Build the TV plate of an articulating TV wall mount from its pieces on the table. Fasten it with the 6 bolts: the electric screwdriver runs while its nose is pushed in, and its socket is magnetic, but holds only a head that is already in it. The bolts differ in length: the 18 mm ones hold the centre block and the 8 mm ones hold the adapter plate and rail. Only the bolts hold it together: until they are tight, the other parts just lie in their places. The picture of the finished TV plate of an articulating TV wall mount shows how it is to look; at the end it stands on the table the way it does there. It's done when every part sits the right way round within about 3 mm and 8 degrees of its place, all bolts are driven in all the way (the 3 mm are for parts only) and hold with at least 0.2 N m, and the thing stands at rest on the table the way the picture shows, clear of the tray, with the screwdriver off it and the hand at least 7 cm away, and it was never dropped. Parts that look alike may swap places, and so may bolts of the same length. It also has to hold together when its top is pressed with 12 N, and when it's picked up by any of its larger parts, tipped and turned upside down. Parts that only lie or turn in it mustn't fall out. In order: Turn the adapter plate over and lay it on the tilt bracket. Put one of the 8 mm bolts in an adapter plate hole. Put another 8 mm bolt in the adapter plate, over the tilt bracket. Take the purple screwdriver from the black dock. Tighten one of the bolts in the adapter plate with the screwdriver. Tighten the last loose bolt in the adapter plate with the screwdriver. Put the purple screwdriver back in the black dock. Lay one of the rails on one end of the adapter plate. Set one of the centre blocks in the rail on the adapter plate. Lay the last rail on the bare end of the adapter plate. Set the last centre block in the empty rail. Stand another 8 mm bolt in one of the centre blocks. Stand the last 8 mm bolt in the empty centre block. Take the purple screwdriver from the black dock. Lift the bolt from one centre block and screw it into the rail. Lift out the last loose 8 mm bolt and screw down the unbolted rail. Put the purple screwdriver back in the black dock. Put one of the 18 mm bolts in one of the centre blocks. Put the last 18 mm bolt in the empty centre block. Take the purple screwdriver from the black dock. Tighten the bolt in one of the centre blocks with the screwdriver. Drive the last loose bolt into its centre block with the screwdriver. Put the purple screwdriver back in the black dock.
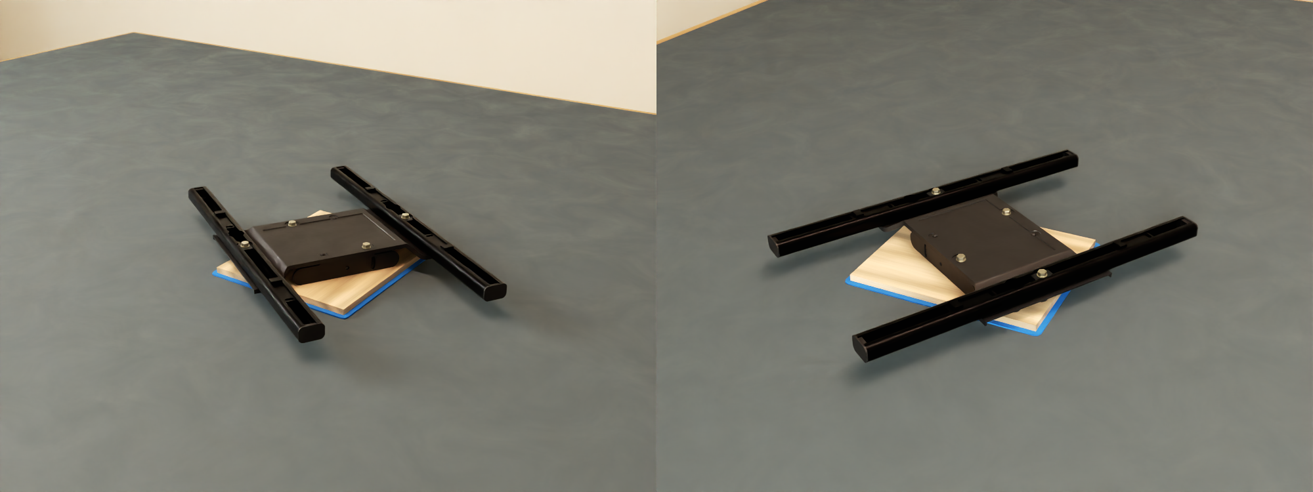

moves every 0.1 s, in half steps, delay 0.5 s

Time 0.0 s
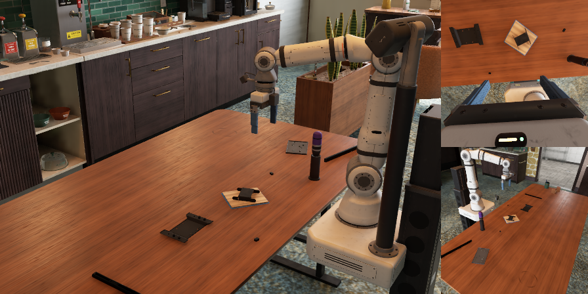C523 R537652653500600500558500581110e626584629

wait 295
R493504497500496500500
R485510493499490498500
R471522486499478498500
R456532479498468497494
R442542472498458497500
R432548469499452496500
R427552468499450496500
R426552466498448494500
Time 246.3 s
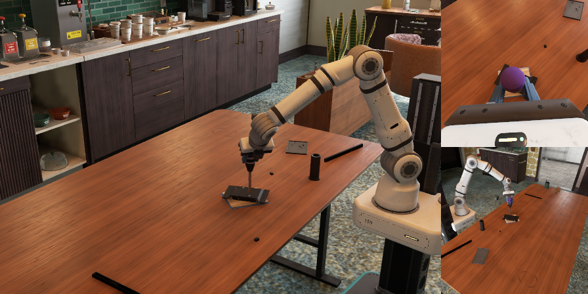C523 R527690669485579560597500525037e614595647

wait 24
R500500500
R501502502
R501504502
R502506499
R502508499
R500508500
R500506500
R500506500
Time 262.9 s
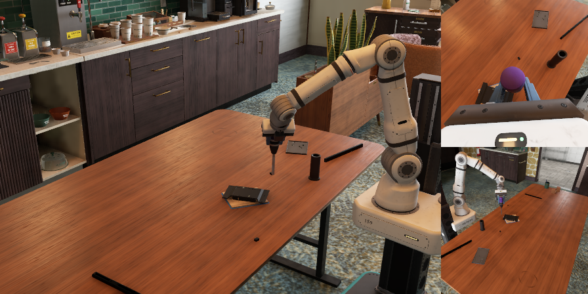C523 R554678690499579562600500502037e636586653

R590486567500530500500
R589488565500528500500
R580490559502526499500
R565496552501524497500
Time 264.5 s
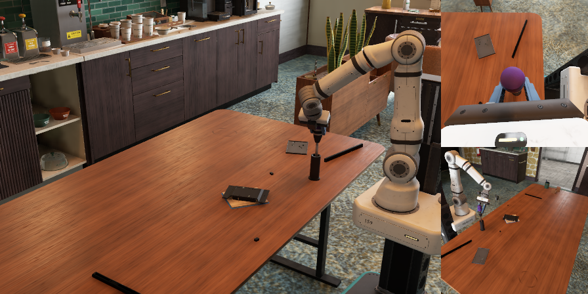C523 R597684720529578555589499454037e651584657

R499506498
hold
hold
hold
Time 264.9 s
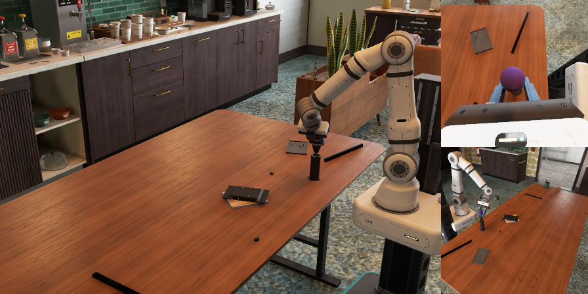C523 R597694720529578555589499454037e644585660

hold
hold
hold
R500500500
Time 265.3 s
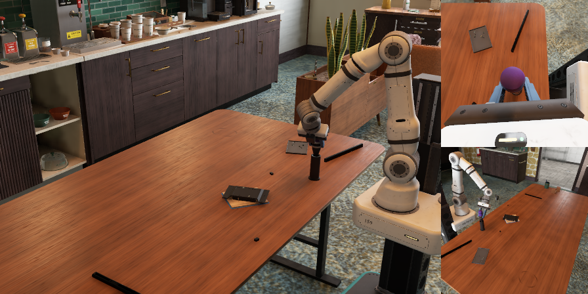C523 R597695720529578555589499454037e642586660

R500502500
R501504497
R501506497
R501508497
R502510499
R500508500
R499508498
R499508498
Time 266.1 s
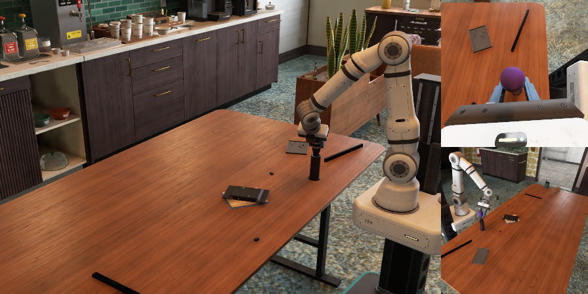C523 R597696720529578555589499454037e641586661

R501506497
R499496498
hold
hold
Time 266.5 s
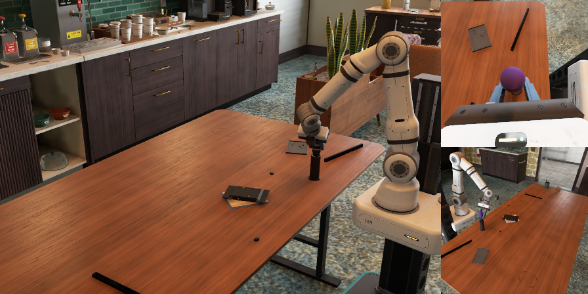C523 R597698720529578556589500454037e639586661

hold
hold
hold
hold
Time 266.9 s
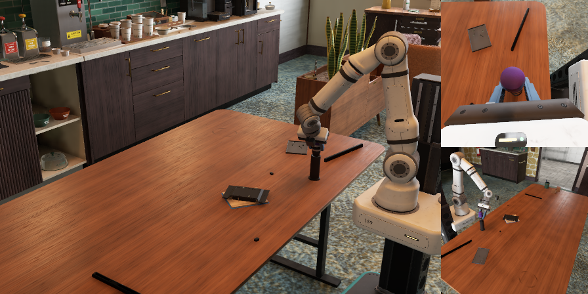C523 R597699720529578556589500454037e639586661

hold
R501500497498500501521
hold
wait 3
R500500500
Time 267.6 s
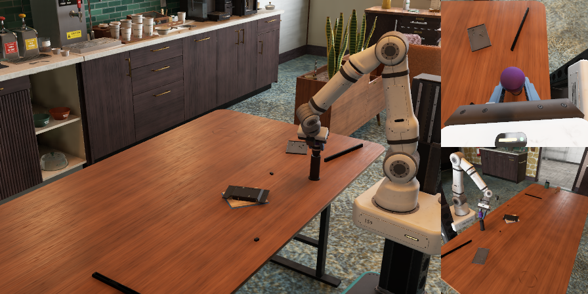C523 R597699720529578555589499454037e639586661

hold
hold
hold
hold
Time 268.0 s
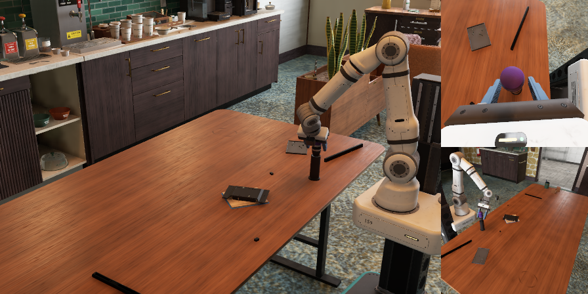C523 R597699719529579555589499454058e640586661

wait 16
R499494498
R498488494
R494472487
R489456481500500500505
R486438473
R484428467
R488424472498504501497
R493428483496508501500
R502434503491516504500
